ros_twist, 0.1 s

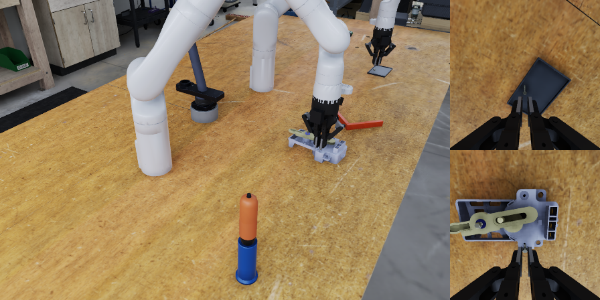R 453 -41 73, 1 1 -100, 99 -12 1, 8. L 408 742 57, 0 0 -100, 87 50 0, 8. Camera 752 -1003 692, -46 69 -56, 84 55 -1

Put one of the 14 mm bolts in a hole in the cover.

right_twist: {linear: {x: -0.002, y: -0.004, z: -0.011}, angular: {x: 0.00, y: 0.00, z: 0.00}}
right_gripper: {position: 0.000}
left_twist: {linear: {x: 0.000, y: 0.000, z: 0.000}, angular: {x: 0.00, y: 0.00, z: 0.00}}
left_gripper: {position: 0.009}
